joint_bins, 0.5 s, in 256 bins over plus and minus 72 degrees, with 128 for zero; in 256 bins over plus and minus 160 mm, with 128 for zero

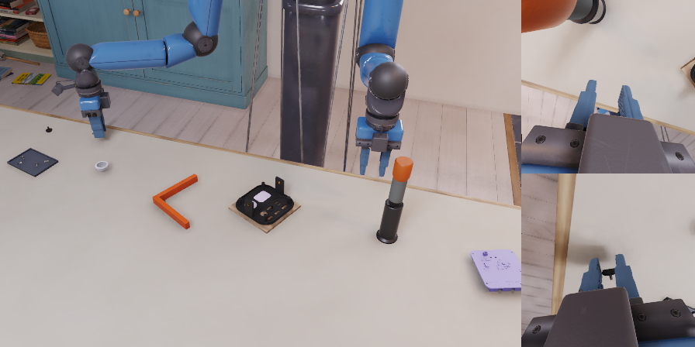R joints 51 3 93 1 -96 -166, 322 -505 33, 0 1 -100, 90 43 1, 21. L joints 10 -7 120 0 -113 0, 376 267 121, 0 0 -100, 17 -99 0, 32. Torso joints 716. Base. Camera 1292 293 807, -74 -24 -62, -31 95 0

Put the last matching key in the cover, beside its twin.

121 121 141 156 124 177 52 128 128 128 128 128 128 88 128 128 128 128
